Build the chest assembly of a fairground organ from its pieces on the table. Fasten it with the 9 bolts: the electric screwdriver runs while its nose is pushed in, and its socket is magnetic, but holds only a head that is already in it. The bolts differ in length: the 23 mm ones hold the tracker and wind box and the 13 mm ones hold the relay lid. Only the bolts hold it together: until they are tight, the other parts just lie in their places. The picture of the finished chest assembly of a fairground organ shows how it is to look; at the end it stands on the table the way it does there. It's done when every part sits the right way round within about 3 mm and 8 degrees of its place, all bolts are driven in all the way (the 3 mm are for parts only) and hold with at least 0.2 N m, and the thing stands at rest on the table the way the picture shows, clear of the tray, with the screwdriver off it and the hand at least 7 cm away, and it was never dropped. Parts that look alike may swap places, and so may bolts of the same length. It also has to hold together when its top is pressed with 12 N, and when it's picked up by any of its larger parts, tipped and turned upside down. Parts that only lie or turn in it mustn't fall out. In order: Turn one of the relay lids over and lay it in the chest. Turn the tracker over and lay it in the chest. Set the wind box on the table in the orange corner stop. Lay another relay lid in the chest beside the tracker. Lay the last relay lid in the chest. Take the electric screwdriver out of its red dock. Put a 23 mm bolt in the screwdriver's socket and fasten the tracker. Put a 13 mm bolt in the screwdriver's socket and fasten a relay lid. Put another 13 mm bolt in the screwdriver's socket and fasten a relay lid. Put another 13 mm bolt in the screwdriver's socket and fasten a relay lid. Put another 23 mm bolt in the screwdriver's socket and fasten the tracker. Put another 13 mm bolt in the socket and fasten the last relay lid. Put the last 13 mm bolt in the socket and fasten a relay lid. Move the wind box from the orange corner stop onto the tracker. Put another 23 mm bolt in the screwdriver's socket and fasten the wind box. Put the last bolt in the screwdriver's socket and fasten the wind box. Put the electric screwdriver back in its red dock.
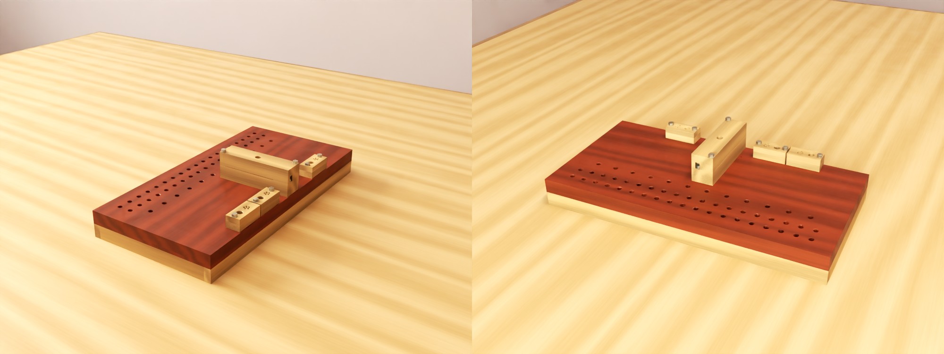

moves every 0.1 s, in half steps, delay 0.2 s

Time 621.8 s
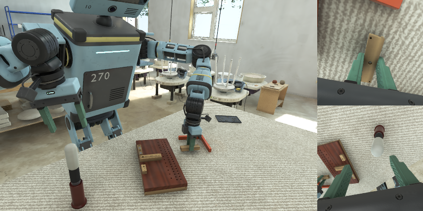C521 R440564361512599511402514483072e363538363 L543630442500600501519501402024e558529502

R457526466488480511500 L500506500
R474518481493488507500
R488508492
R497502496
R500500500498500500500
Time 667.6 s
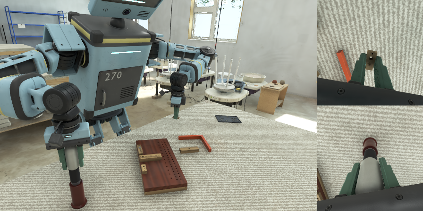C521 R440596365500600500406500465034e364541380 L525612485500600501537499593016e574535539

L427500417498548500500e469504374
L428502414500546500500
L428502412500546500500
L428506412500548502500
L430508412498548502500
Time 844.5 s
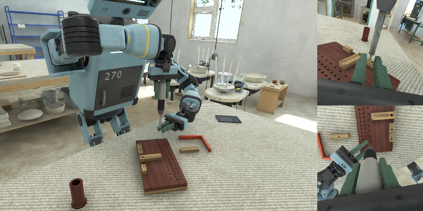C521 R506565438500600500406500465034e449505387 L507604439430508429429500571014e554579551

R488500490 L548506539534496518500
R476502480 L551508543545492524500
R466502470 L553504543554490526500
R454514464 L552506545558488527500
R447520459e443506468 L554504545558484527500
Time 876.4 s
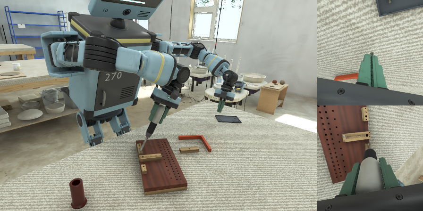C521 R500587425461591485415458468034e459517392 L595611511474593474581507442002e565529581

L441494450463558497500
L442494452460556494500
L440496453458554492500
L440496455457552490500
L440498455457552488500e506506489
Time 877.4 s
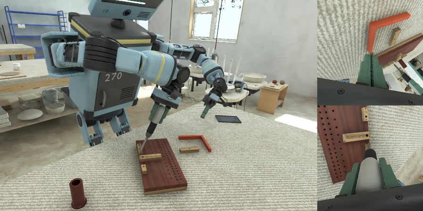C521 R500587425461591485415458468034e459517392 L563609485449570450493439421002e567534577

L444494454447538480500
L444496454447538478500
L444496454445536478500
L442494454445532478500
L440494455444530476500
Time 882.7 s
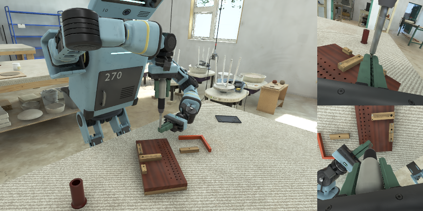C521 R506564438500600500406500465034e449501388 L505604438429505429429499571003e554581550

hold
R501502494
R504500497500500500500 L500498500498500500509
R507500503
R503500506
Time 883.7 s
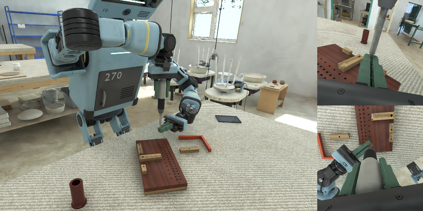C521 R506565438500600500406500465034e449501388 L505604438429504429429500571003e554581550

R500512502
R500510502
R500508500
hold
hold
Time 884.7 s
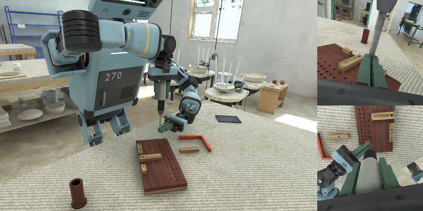C521 R506566438500600500406500465034e449502388 L506604438429505429429500571003e554581550

hold
hold
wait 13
L500500500500500500497
hold
hold
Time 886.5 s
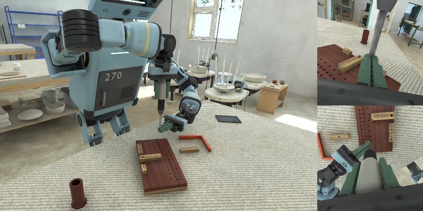C521 R506565438500600500406500465034e449502388 L505604438429504429429500571002e554581550

hold
hold
hold
hold
hold
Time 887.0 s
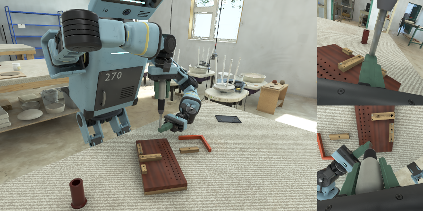C521 R506565438500600500406500465034e449502388 L506604437429504429429500571000e554581550

hold
hold
hold
hold
hold
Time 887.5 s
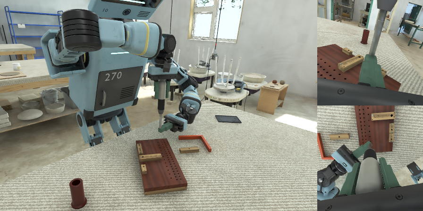C521 R506565438500600500406500465034e449502388 L506604437429504429429500571000e554581550

hold
hold
hold
L498500500502500500514
hold
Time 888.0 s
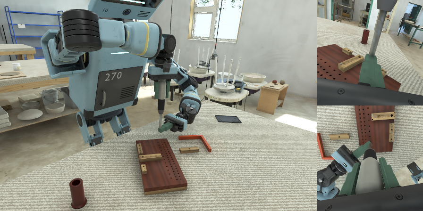C521 R506565438500600500406500465034e449502388 L506604437429504429429500571000e554581550

L500500500
hold
hold
L505500503
L510502510
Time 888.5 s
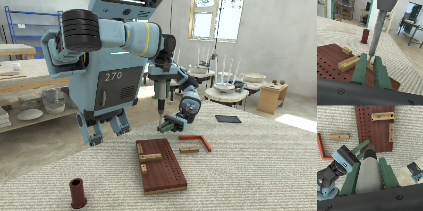C521 R506565438500600500406500465034e449502388 L505604437429505429429499571014e554581550

L521504522504500499500
L535504532508500500495
R495498495 L554506545516500499500
R487500488 L566508556526498499500
R474504472 L577508560536496497500
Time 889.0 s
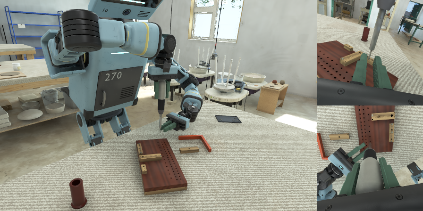C521 R506565438500600500406500465034e448502387 L511604443429508430429496571008e557576557

R461508459 L582508563540494498500
R451512448 L586506565542494498500
R446514441 L588504566542492498500
R446518443 L590504566540490496500e515430536
R449522447 L591508568542488496500
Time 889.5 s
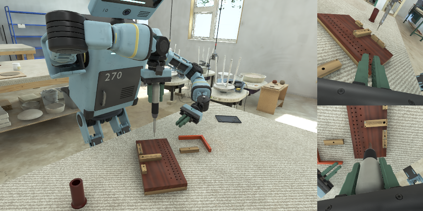C521 R498567429500600500406500465034e439503381 L531606459433531433426476563008e563560567

R461524457 L588508566540486494500
R473526467 L589510568540486494500
R482520479 L589508570540484494500
R489512488 L589508568539482492500
R495504495 L589506568537480493500
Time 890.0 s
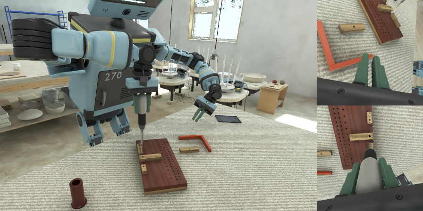C521 R486574416500600500406500465034e422509373 L557608479443559443418458538008e565543577

L589506568537480493500
L591506568537478491500
L592506565535478489500
L590506566534476487500
L591504568534476487500e504484497
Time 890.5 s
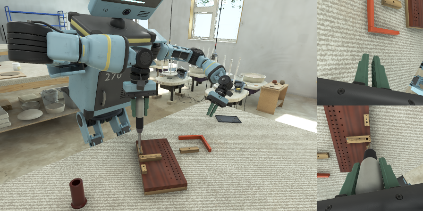C521 R485576415500600500406500465034e421510373 L579610496456579456411455509008e564539581

R500498500 L589504568532474486500
L588506566530474486500
L587514569529474484500
L589522568527474482500
L584532567527474482500
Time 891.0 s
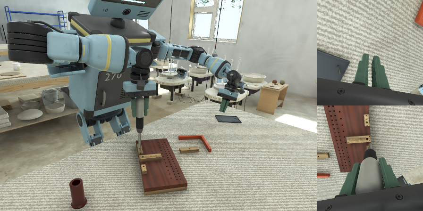C521 R485576415500600500406500465034e421509373 L603611515474593474409468476008e565536580

L582538565525474483500
L575538559521476482500
L565534552519480482500
L548524537514486487500
L531514522509490492500
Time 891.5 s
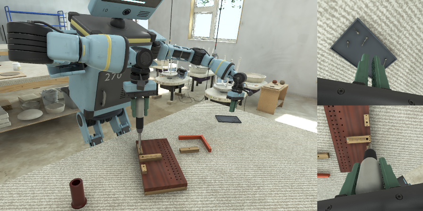C521 R485576415500600500406500465034e421510373 L625619533492599493415490448008e567538574

L516506509503496495500
hold
L500500500
hold
hold
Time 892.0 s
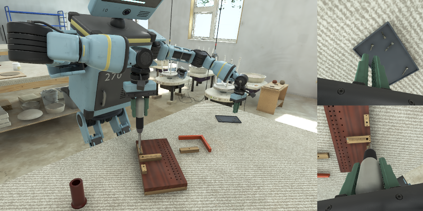C521 R485576415500600500406500465034e421509373 L633622539499600500419499441008e568540571

hold
hold
hold
hold
hold
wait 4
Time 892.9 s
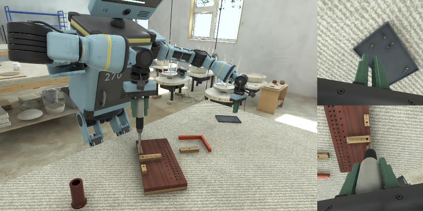C521 R485576415500600500406500465034e421510373 L633622539499600500419499441008e568540571

hold
hold
hold
hold
hold
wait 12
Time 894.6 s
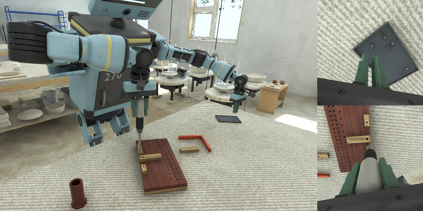C521 R485576415500600500406500465034e421510373 L633622539499600500419499441008e568540571

hold
hold
hold
hold
hold
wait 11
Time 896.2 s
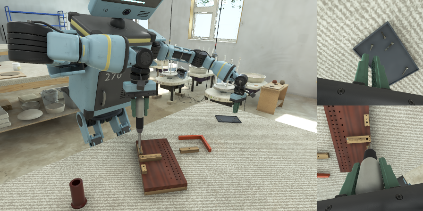C521 R485576415500600500406500465034e421510373 L633622539499600500419499441008e568540571

hold
hold
hold
hold
hold
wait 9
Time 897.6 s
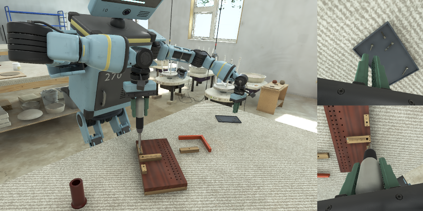C521 R485576415500600500406500465034e421510373 L633622539499600500419499441008e568540571

hold
R502500498
R501504496
R501508496
R501508494
R501508494
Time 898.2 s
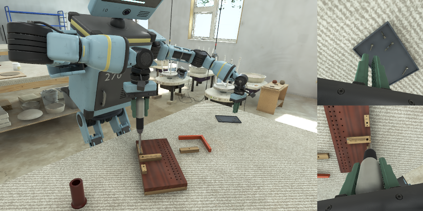C521 R486576414500600500406500465034e421510373 L633622539499600500419499441008e568540571

R502508498
R500506500
R500504500
R500504500
R500504500
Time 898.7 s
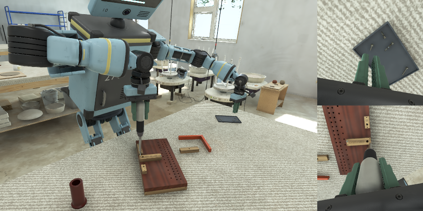C521 R486579413500600500406500465034e421512373 L633622539499600500419499441008e568540571

R500502500 L500506500500502500500
R500502502 L500518500500506500500
L500530500500510500500
R500502500 L500538500500512500500e505512483
Re500496500 L502536500500510500500
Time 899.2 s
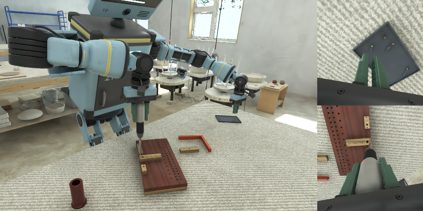C521 R486580413500600500406500465034e422512373 L633625539499600500417499444008e569542569

L502530498
L500522500
L500510500
L500506500
hold
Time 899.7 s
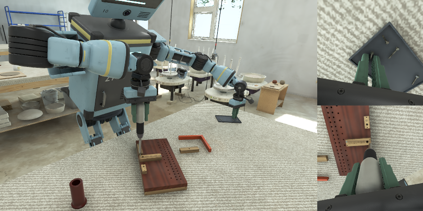C521 R486581413500600500406500465034e422512373 L633633539499600500414499449008e569545566

hold
L500504500500500500492
hold
L498504498
hold
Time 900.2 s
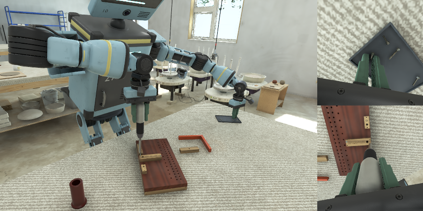C521 R486581413500600500406500465034e422512373 L633633539500600500414500448002e569545566

hold
hold
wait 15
R500500500 L498500498
R500504500 L498492498
R500508500 L495478497500502502500
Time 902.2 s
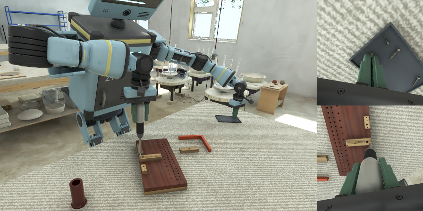C521 R486580413500600500406500465034e422512373 L633633539500600500414500448002e569545567

R498512500 L488460492498504502500
R498512500 L473450479493508505500
R498510500 L454448464488514511500
R500506500 L439450451485518515500
R500506500 L428454445481522518500
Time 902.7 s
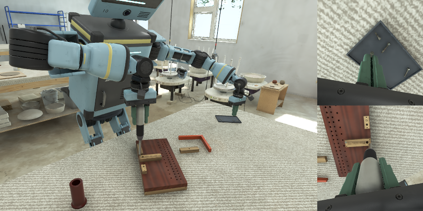C521 R486583413500600500406500465034e422513372 L630625536498600498413497451002e569541571

L421458438477524519500
R500506500 L416464433475526519500
R500506500 L413470429473526518500e492488514
L410478426471526518500
L410488426469526516500
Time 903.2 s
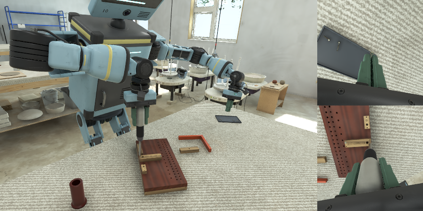C521 R486584413500600500406500465034e422513373 L608613519479596480406475476002e565536580

R500508502 L406498427469526516500
L406496427468524514500
R498504500 L404496425466524513500
L404494427465522511500
R498506498 L407492429463520511500e504512491
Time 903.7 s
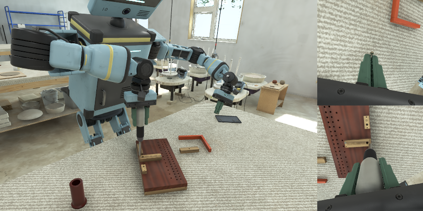C521 R486585413500600499406500465034e422513373 L586610501462585463408461504002e565537580

R500506498 L409492430463520511500
R502506500 L410492428463520509500
L410492428463518507500
R500506502 L409494432463516507500
L407494433460514506500
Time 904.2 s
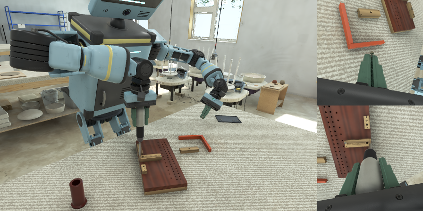C521 R486585413500600500406500465034e422514373 L561608481446566447416459535002e566542577

L409492430460514506500
L411494432460512506500
L414492433460510506500e490556461
R500506500 L414492435458508504500
L416492433458508504500
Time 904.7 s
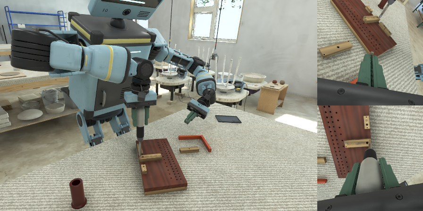C521 R486585413500600500406500465034e423514373 L537606463435541436424473559002e565555569

L418496437462506503500
L423492438466504503500
R500506500 L433494448474502501500
L447496459484500501500e481536463
L466500472492500502500
